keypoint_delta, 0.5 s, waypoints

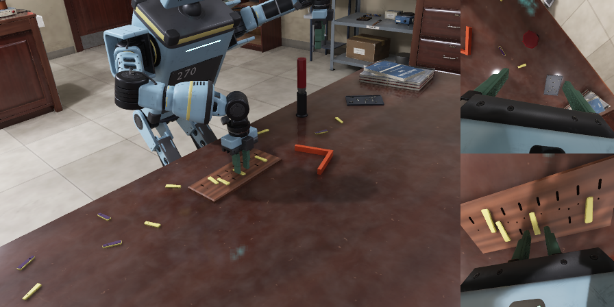R -21 693 1167, 0 100 0, 73 0 68, 28. L 300 438 1616, -1 100 0, 29 0 96, 110. Base. Camera 731, -4 48 88, 100 8 0

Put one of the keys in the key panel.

R500463499499500500499500500 L500500500
